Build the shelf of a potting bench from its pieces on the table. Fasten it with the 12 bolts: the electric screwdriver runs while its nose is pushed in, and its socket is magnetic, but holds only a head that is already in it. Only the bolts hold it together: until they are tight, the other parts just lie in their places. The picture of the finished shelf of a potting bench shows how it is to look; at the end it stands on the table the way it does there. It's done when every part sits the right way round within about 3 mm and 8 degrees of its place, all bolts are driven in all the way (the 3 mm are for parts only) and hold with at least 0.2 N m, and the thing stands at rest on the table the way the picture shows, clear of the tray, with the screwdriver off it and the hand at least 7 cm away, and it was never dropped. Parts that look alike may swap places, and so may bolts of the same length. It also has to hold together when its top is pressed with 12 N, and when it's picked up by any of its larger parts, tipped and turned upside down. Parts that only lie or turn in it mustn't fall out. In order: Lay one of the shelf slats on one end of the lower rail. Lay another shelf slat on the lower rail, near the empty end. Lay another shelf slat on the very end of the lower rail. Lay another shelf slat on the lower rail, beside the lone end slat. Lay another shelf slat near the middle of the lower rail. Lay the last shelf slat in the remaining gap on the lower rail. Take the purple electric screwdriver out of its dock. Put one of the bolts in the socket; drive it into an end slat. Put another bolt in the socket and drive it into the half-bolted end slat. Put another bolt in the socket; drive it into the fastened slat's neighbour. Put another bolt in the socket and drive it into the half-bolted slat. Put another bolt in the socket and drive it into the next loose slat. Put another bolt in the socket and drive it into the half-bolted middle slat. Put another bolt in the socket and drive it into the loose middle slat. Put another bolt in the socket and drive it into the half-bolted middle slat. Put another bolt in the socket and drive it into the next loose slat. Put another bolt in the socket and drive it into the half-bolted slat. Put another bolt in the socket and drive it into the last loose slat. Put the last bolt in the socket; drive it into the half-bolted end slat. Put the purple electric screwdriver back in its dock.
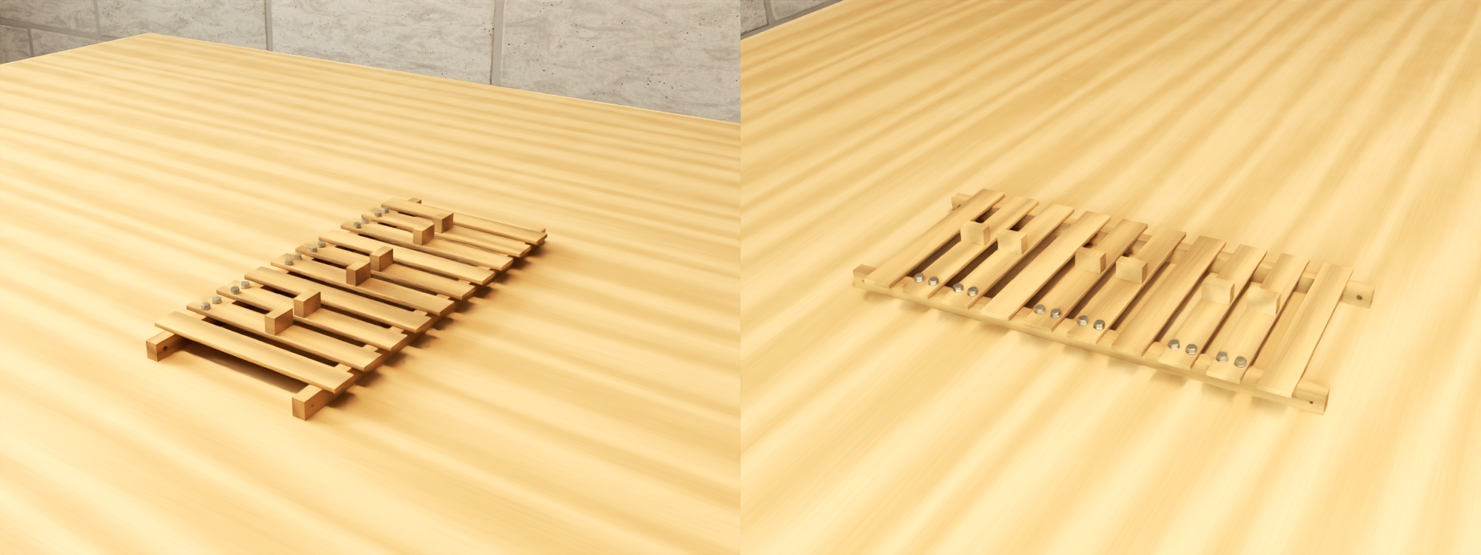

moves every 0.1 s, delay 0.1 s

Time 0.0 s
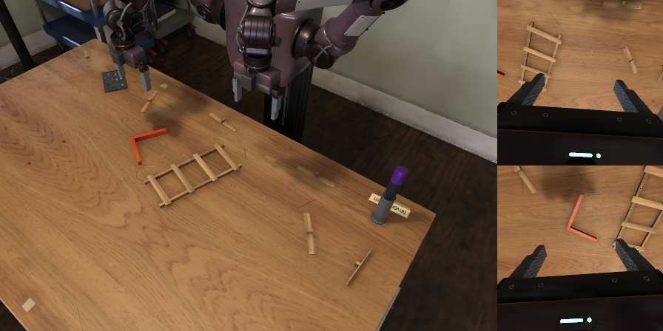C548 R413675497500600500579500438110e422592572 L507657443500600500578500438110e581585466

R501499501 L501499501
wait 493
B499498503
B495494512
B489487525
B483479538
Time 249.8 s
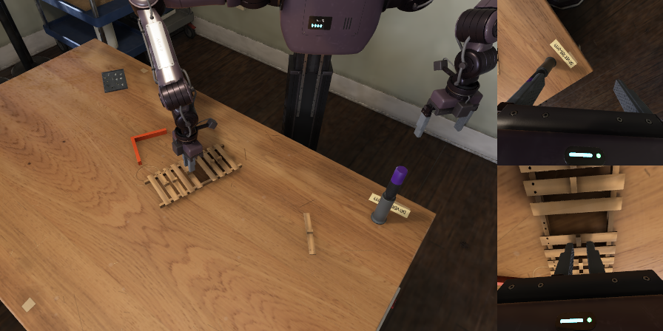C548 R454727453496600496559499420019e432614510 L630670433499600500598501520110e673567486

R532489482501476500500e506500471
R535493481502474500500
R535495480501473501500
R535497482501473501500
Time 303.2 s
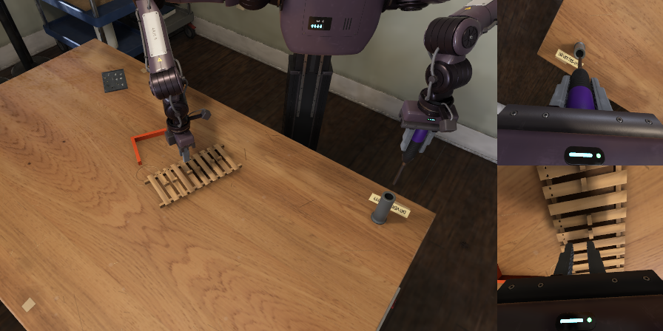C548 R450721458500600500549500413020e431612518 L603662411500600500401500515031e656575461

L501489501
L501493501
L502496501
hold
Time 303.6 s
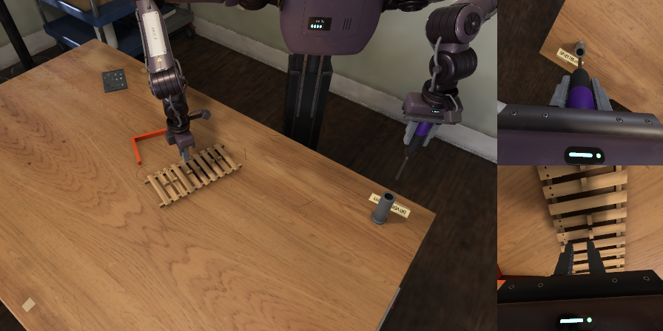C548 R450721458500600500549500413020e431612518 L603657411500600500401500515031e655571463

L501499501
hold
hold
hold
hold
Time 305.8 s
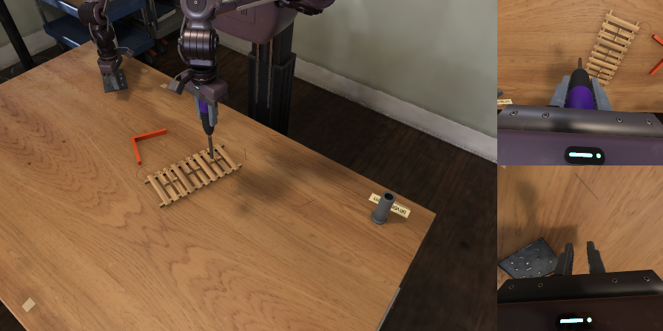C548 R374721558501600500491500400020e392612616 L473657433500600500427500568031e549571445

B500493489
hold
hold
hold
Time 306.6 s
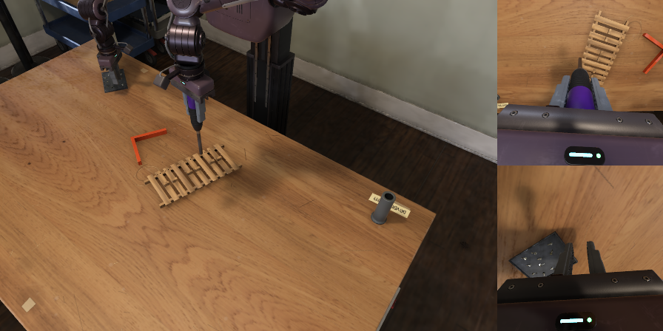C548 R372721564500600500488500401020e392612623 L468657435500600500429500570031e540571447

hold
hold
hold
hold
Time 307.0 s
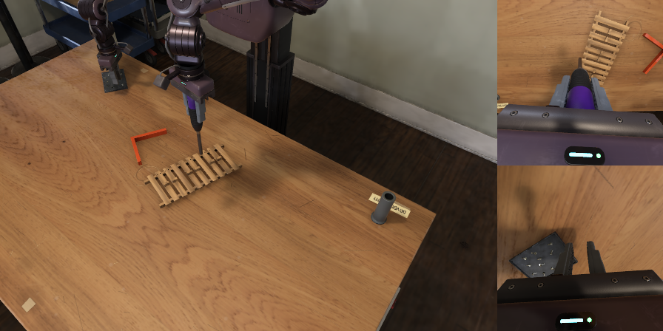C548 R372721563500600500488500401020e392612623 L468657435500600500429500570031e540571447

hold
hold
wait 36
R501499501500500500488
R501499501500497500500 L500499504500501500500
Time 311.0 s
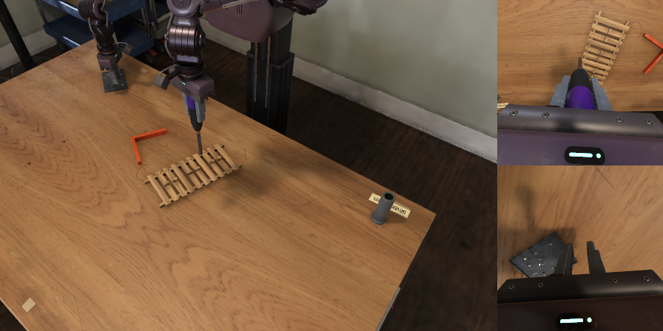C548 R372721563500600500488500401020e392612623 L468657435500600500429500570031e540571447

R501499502500493500500 L499501508500502500500
R501499504500486500500 L496503515500504500500
R500498507500478500500 L492505523500505500500
R500498509500469500500 L489508533500508500500
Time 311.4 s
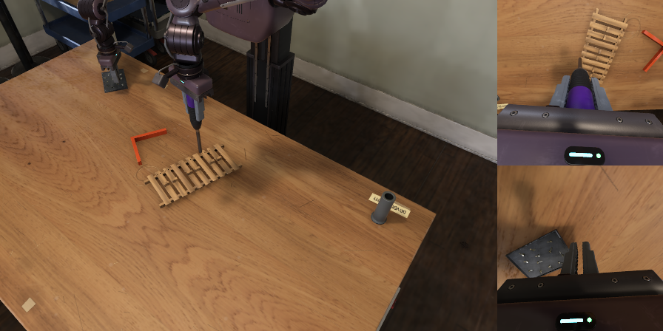C548 R372721564500600500500500400007e392612624 L466658439500600500431500573031e539571447

R499499511500462499500 L486510540500510500500
R499499512500459499500 L484510544500510501500
R499498512500457499500 L483511545500511501500
R499497512500457499500 L484512544500511500500e470500506
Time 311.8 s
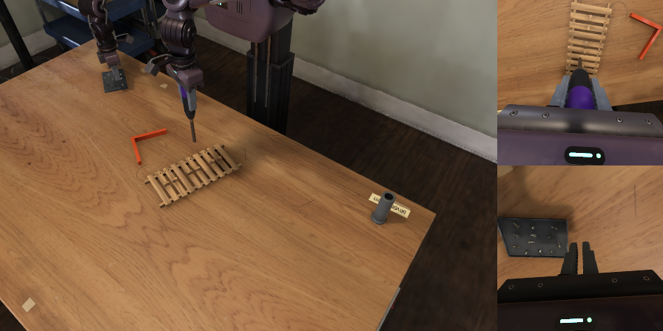C548 R371721569501600500551500414007e394610626 L460663455500600500442500581031e532572447

R499498512499457499500 L484512544501511500500
R499498511499457499500 L484512543501511500500
R499498512499457499500 L485512543500511500500
R499498512499458499500 L486511538500509501500
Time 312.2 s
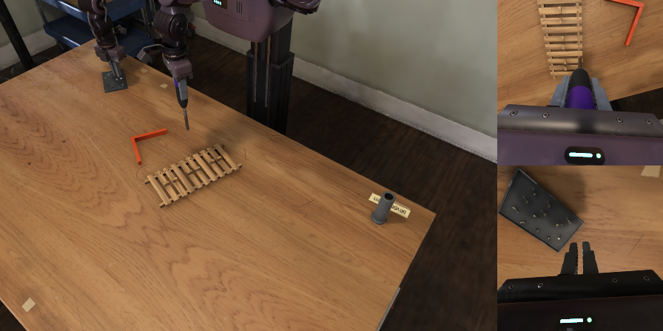C548 R370720574503600501593498464007e396608628 L452669475500600500456500590031e518573450

R500498512499458499500 L488510533501508501500
R499498512499457499500 L492509526501506500500e478503511
R499498512499457499500 L494508520500505500500
R499498511498457499500 L496506512
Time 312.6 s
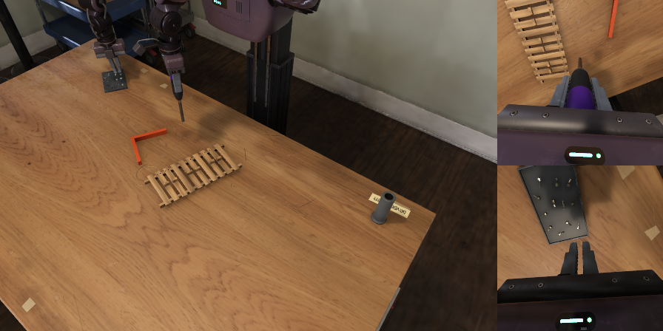C548 R369720579504600501596496528007e397607630 L447674490500600501468499595031e506575455

R499499512498457499500e504500504 L500505505500501501500
R499499512498457499500 L502503501
R500498511498457499500 L502500500
R499499512498458499500
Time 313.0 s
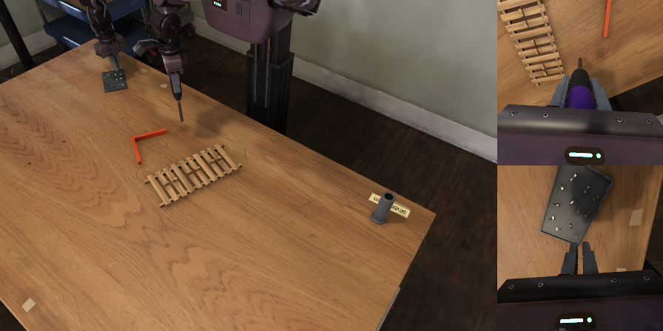C548 R368720584505600501559496581007e399606632 L445677493499600500470499596031e504577456

R499501511498458499500
R499501510498461499500
R499501510498467499500
R500503508499474499500
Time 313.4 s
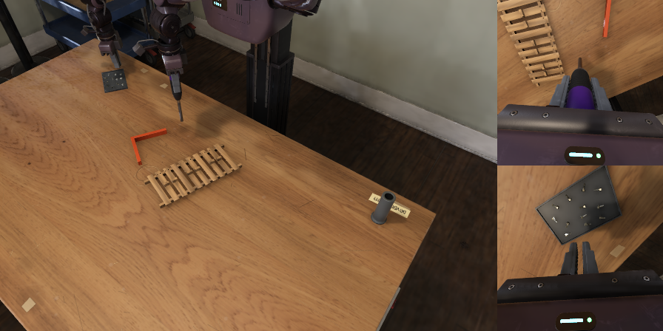C548 R368720589506600502500498600007e400604633 L445677493499600500470499596031e504577456

R501505506499480499500
R501505503499488500500
R501505502500495500500
R501503500
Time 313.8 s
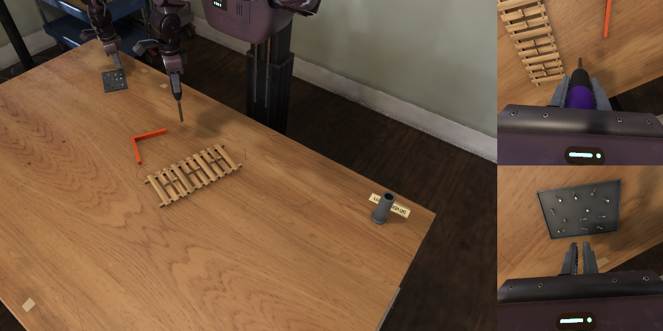C548 R367722592506600502470500595007e400603632 L445677493499600500470499596031e504577456

hold
R502499500
hold
hold
hold
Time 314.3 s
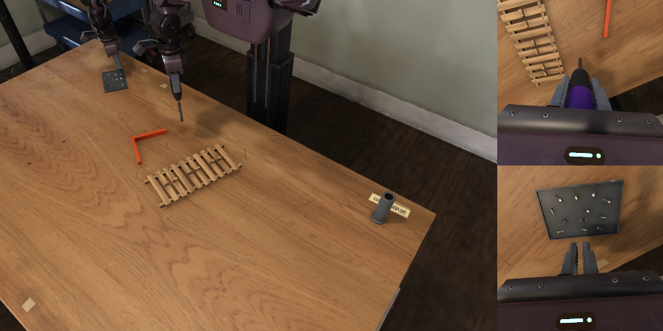C548 R367723592506600502469500595007e399604632 L445677493499600500470499595031e504577456

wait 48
R500499501499497500500
R499500503499493500500
R498500506500485501500
R496500508500477501500
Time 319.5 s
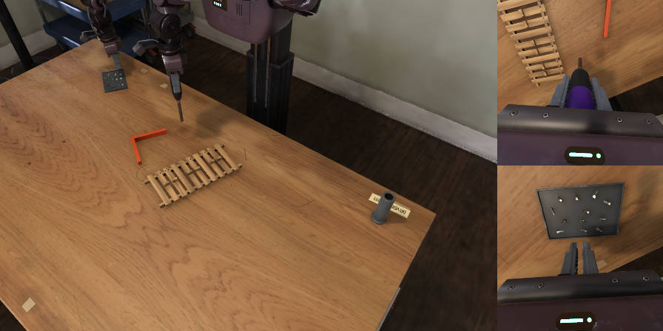C548 R367723592506600502464501593007e399604632 L445677493499600500470499595031e504577456

R493501511499469501500
R491502514499461501500
R489502515500458501500
R489503515501457500500
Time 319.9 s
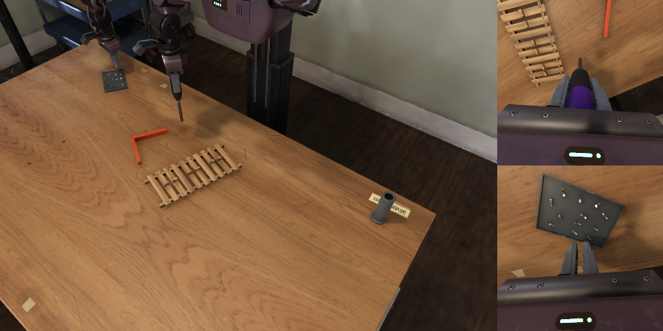C548 R363724597504600504426500567007e399603632 L445677493499600500470499596031e504577456

R490503514501461500500
R492504512500466500500
R494506509500473500500
R497508506501481500500
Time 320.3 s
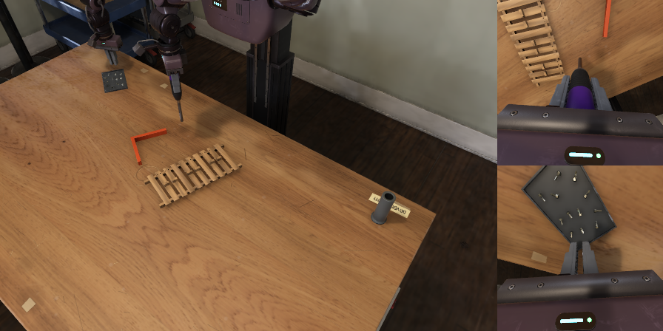C548 R358726603501600506401500514007e399602631 L445677493499600500470499596031e504577456

R499508503501489501500
R500507502500496501500
R501504501
R502501500500500500500
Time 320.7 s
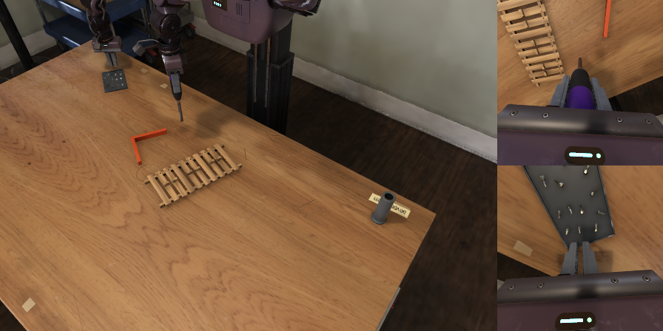C548 R357730605499600507400500495007e397604630 L445677493499600500470499596031e504577456

R502499500
hold
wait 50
R501501499
R501503498500501500500
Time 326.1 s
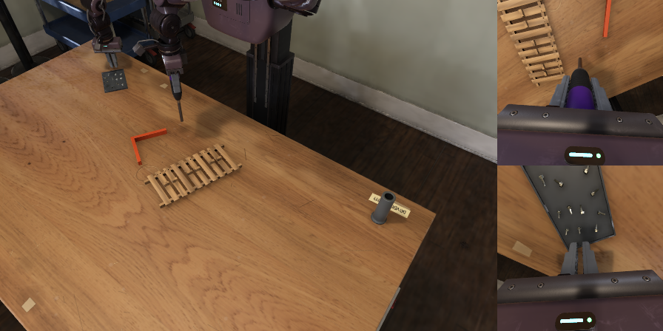C548 R357731605499600507400500495007e397604630 L445677493499600500470499595031e504577456

R502507497500502500500
R502511496500502500500
R501511497500502500500
R501509499
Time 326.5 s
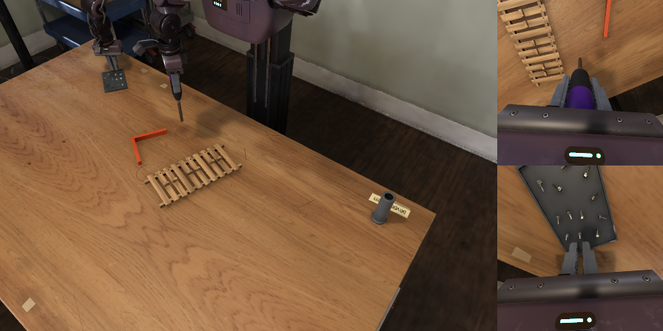C548 R357734603500600507400500497007e396607628 L445677493499600500470499595031e504577456

R501506501
R502505500
R501503500
R501501500
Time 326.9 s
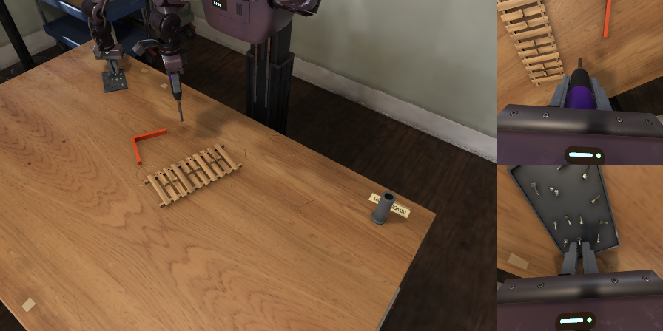C548 R357738603500600507400500498007e395610627 L445677493499600500470499596031e504577456

hold
R501499500500500501503
R501499500500500501503
R501499501500500500503
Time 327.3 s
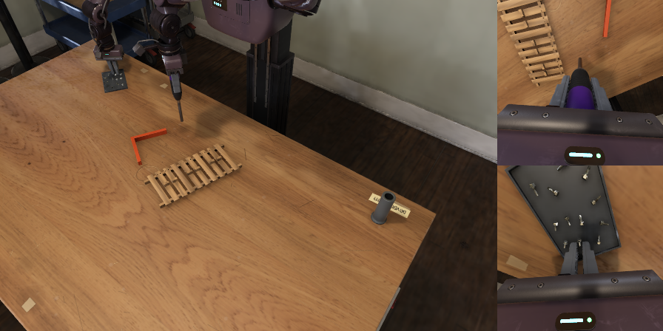C548 R357738603500600507400500498007e394610627 L445677493499600500470499595031e504577456

hold
R501499500500500500497
hold
hold
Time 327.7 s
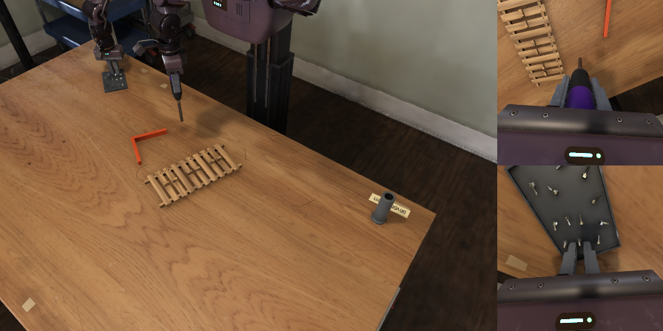C548 R357738603500600507400500498010e394610627 L445677493499600500470499595031e504577456

hold
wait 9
R502499499
R502499498
R502499498
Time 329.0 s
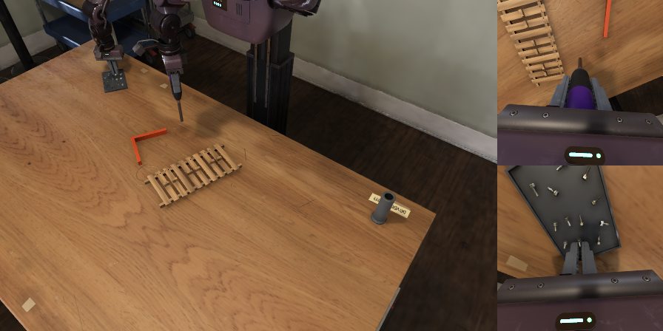C548 R357738603500600507400500498004e394610627 L445677493499600500470499595031e504577456

R501499498
R501500499
R501501501
hold
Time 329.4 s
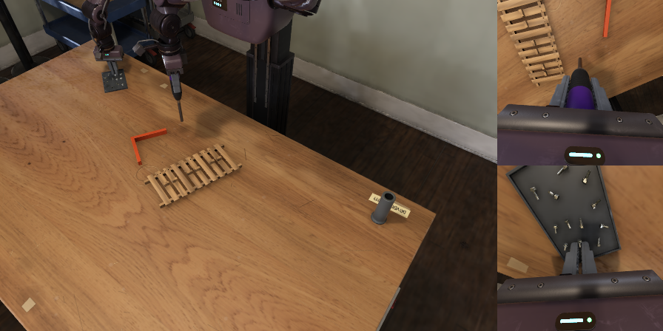C548 R357739602500600507400500498004e394611627 L445677493499600500470499595031e504577456

hold
hold
R502500500
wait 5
R502500500500500500495
hold
hold
R501500501
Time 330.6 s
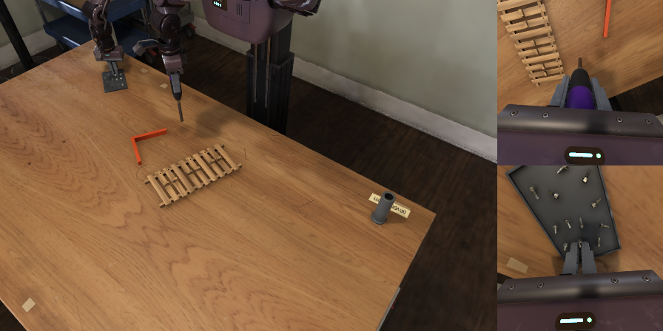C548 R357739602500600507400500499004e394611627 L445677493499600500470499596031e504577456

hold
R501500500
hold
hold
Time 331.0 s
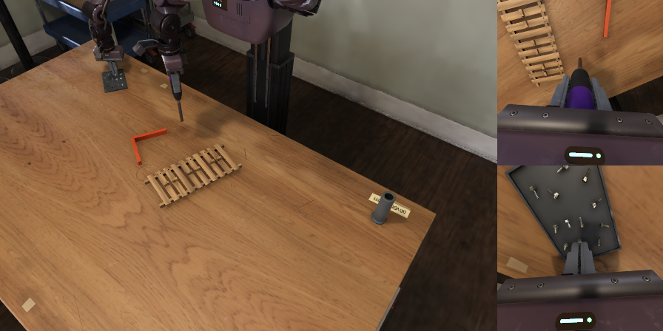C548 R357739602500600507400500499001e394611627 L445677493499600500470499595031e504577456

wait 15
R501496500 L503500501
R502491499 L504503501
R506484494498499500500 L505507501
R513480487495499499500 L506510500
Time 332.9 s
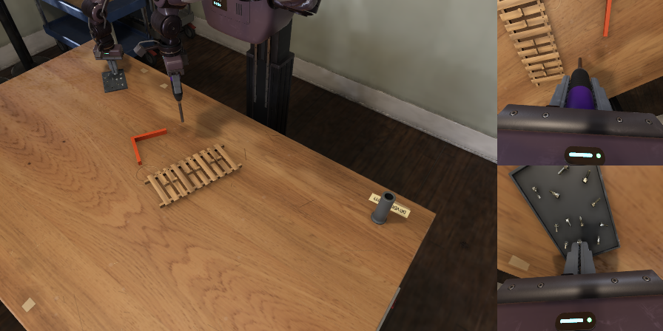C548 R358737602500600506400500498001e395610627 L446678493499600500470499596031e504577456

R522483475491498497500 L505511500
R529488465488498496500e507493507 L503510500
R533492462486497496500 L502506500
R534495461486497496500 L501502501
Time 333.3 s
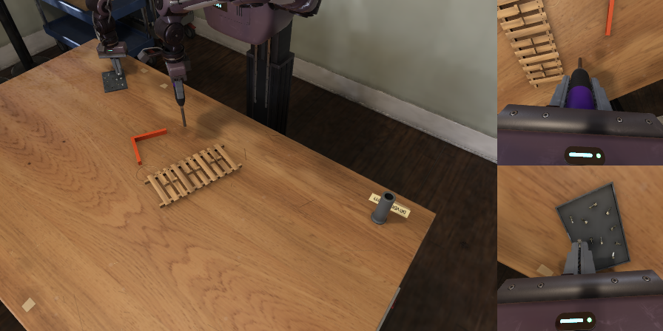C548 R367730589504600492400503495001e398604630 L447684493499600500470499595031e503580455

R534496461486497496500 L501500501
R534497460485497496500
R534497461485497496500
R534498462486498496500
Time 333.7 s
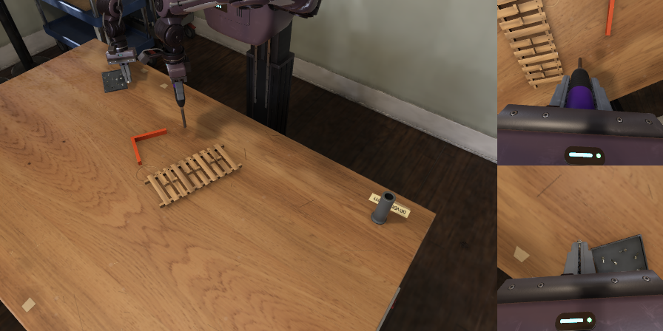C548 R381729572510595471401507489001e399603631 L447684493499600500470499596031e503581455

R533498461486498497500
R534498461486497497500
R534498461485497498500
R533498462485498498500
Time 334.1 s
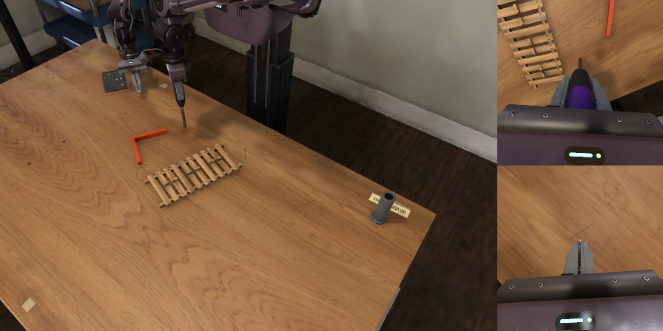C548 R396728554516586452402509483001e397606630 L447684493499600500470499595031e503581455

R534498463486498497500
R534498463486498497500
R534497462485498498500
R533497462485498498500e491525484
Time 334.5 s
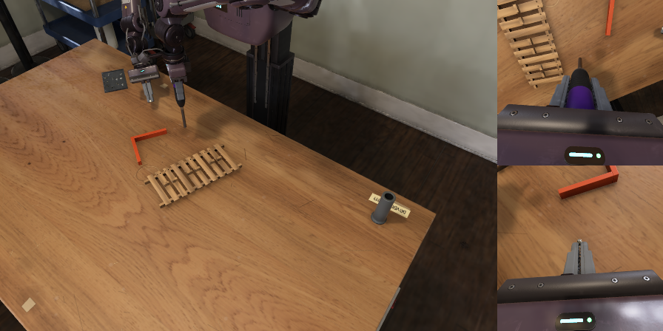C548 R410728537521573435403509478001e394613627 L447684493499600500470499595031e503581455

R533497463486498498500
R532497462486498499500
R533498464486499498500
R532497464485499498500
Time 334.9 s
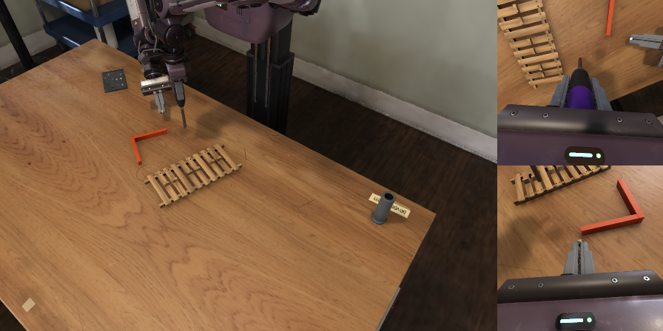C548 R424727520525557421404506474001e391626619 L447684493499600501470499596031e502580455

R533497463485499499500
R532497464486499499500e503536474
R528497467488499499500
R524498472490499499500
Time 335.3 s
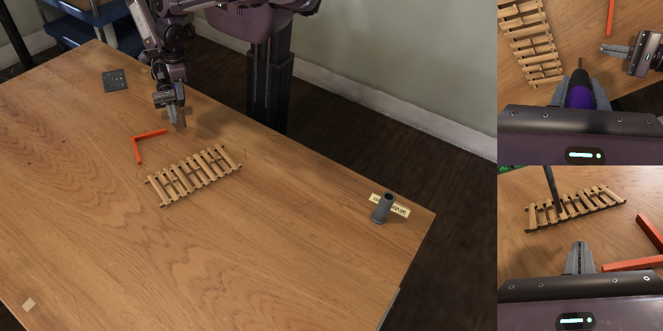C548 R437726504528538412404502471001e392642610 L447684493499600500470499595031e502580455

R519499479493500499500
R515499483494500500500
R510499488
R505499493499500500500
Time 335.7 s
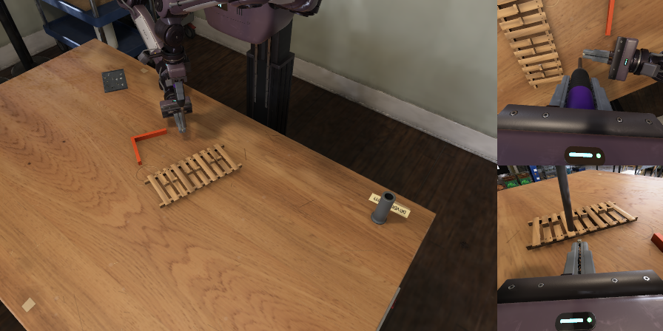C548 R445726494528528408405499470001e395652602 L447684493499600500470499595031e502580455

R502499497
R501500499
hold
hold
hold
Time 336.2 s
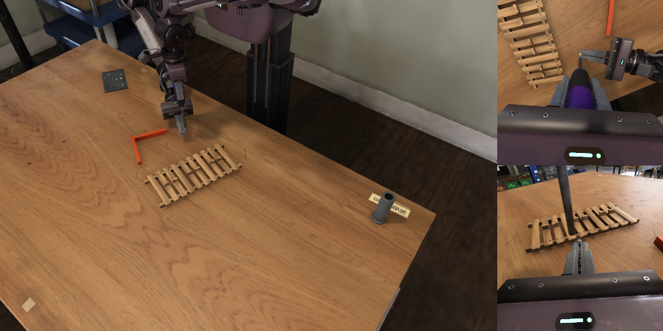C548 R445726493528528408404500470001e395653601 L447684493499600500470499595031e502580455

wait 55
L500500500
L497503499
L496505499
L497505499
L499503499
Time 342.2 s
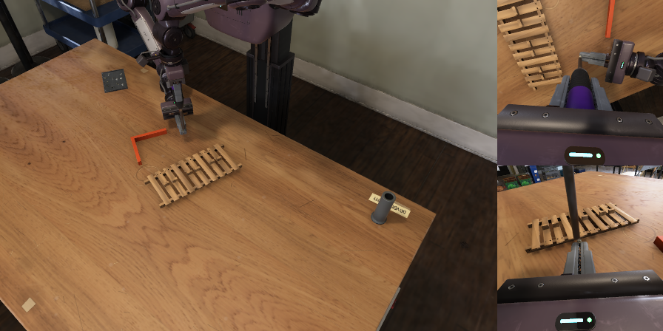C548 R445726493528528408404500470001e395653601 L445686493500600500470499595031e501581456

L501502500
R502498500 L502501501
L502500501
R501498500 L501500501
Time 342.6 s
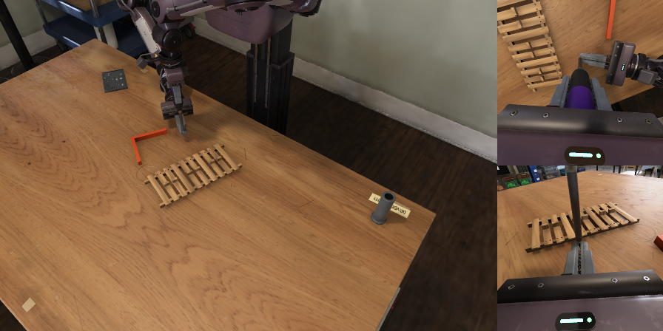C548 R445726493528528408404500470001e395653601 L445687493500600500470499595031e500582456

hold
hold
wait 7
L501501501
L500501501
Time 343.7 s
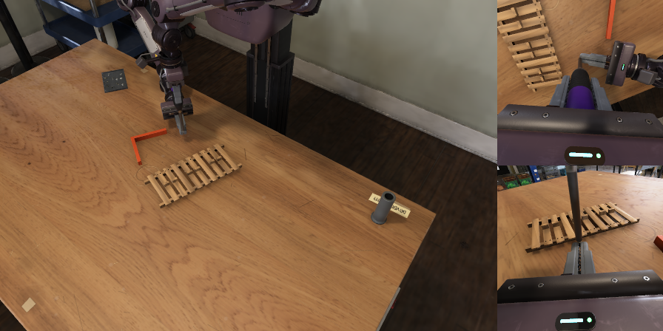C548 R445726493528528408404500470001e395653601 L445687493500600500470500595031e500582456

hold
hold
hold
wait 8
L501500500500495500500
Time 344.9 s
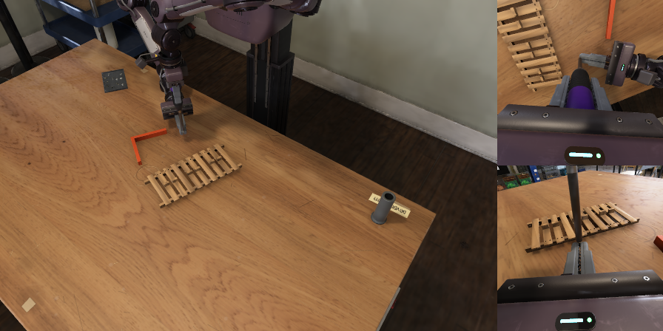C548 R445726493528528408404500470001e395653601 L445688493500600500470500596031e499583456

L502500500500483500500
L502500500500470501500
L502500500500458501500
L502500500500451500500e501513494
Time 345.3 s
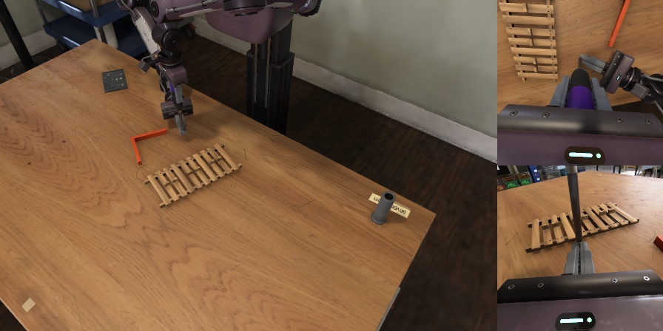C548 R445726493528528408404500470001e395653601 L445687493500600500441500581031e500585455

L502500500500450500500
L502500500500452500500
L502500500500457501500e502510495
L502499500500465500500e501499500
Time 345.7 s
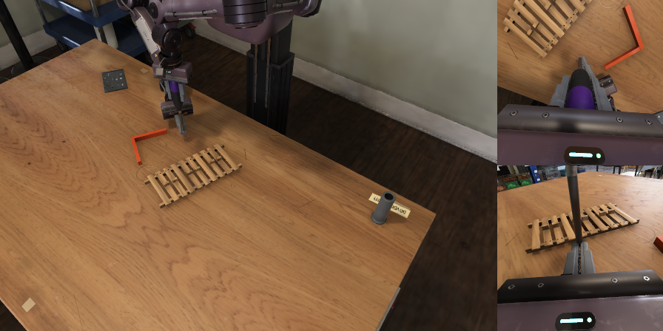C548 R445726493528528408405500470001e395653601 L445688493500600500402500520031e500591452

L502499500500476500500e499494503
L502499500500488500500
L502499500500501500500
L502499500500508500500
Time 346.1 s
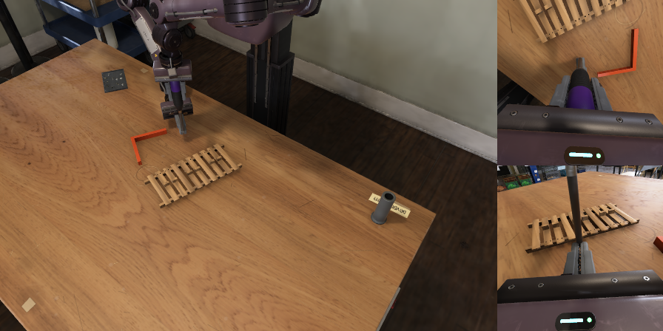C548 R445726493528528408405500470001e395653601 L445688493500600500400500491031e500590452

L502499500500506500500
hold
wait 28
R501499500500500500514
R501499500500500500507
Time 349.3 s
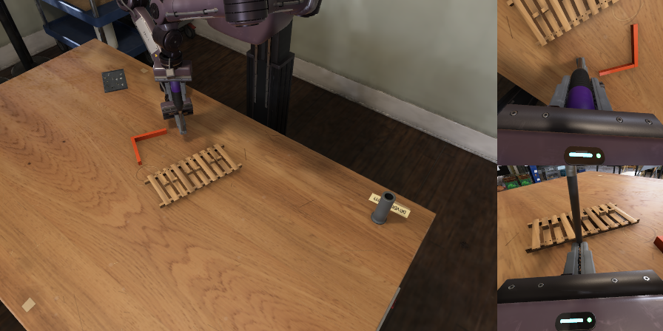C548 R445726493528528408404500470001e395653601 L445688493500600500400500498031e501590452

hold
hold
R502500502
R501500503 L501498500
